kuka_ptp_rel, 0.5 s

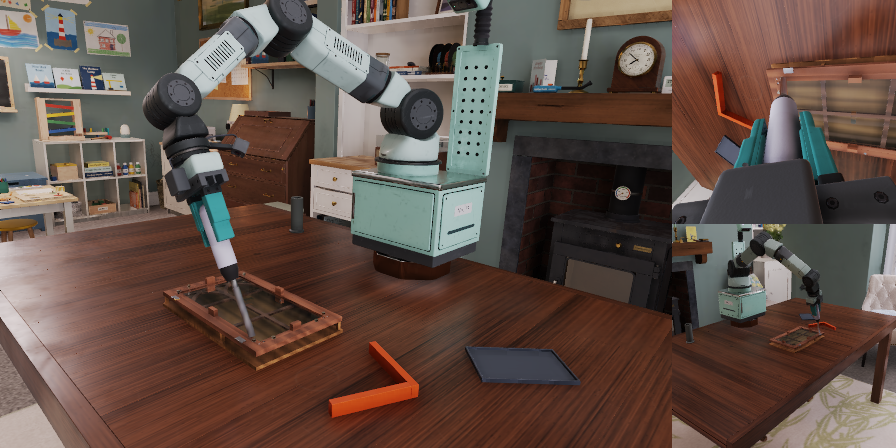R joints 24 58 34 78 -5 56 1, 566 18 189, -8 43 -90, -2 -90 -43, 31. Camera 949 649 395, -70 -67 -25, -70 71 3

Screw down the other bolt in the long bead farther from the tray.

PTP_REL {A1 1.00, A2 -5.22, A3 -3.74, A4 0.61, A5 -3.55, A6 2.20, A7 -0.22}
GRIP(0.0)
